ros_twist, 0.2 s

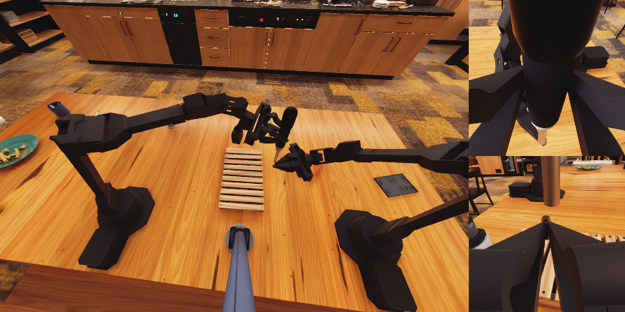R 237 -111 169, -27 96 -13, 96 27 0, 2. L 240 -103 324, -20 -92 -34, -98 21 0, 29. Camera -87 8 659, 58 6 -81, 11 -99 0

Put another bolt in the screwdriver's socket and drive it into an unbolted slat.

right_twist: {linear: {x: 0.007, y: -0.001, z: 0.010}, angular: {x: 0.00, y: 0.01, z: -0.01}}
right_gripper: {position: 0.000}
left_twist: {linear: {x: 0.000, y: 0.000, z: 0.000}, angular: {x: 0.00, y: 0.00, z: 0.00}}
left_gripper: {position: 0.025}
